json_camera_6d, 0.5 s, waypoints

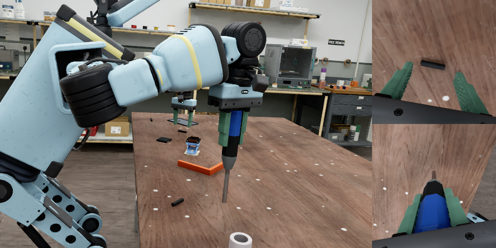R 97 33 720, -8 97 24, -83 7 -55, 33. L -17 -3 1621, -7 97 23, -90 -16 40, 65. Base. Camera 422, 7 -97 -23
{"right": {"position": [0.097, 0.033, 0.720], "rotation": [0.549, 0.242, -0.800, -0.832, 0.067, -0.551], "gripper": 0.033}, "left": {"position": [-0.017, -0.003, 1.621], "rotation": [-0.422, 0.176, -0.889, -0.903, -0.162, 0.397], "gripper": 0.065}, "base": [0.000, 0.000, 0.000]}

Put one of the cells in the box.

{"right": {"position": [0.107, 0.029, 0.611], "rotation": [0.429, 0.243, -0.870, -0.900, 0.033, -0.434], "gripper": 0.001}, "left": {"position": [-0.017, -0.002, 1.621], "rotation": [-0.423, 0.175, -0.889, -0.903, -0.163, 0.397], "gripper": 0.065}, "base": [0.000, 0.000, 0.000]}
